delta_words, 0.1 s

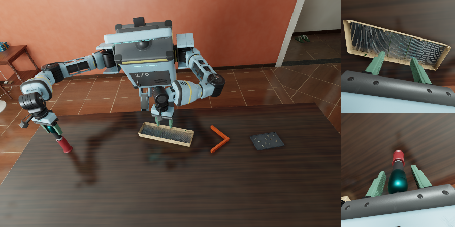R -665 724 665, 1 100 -1, -96 1 27, 62. L -96 791 734, 0 100 0, -95 0 30, 62. Base. Camera 887, -6 69 72, 100 8 0

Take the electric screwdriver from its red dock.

R right 0 close 40 L right 0
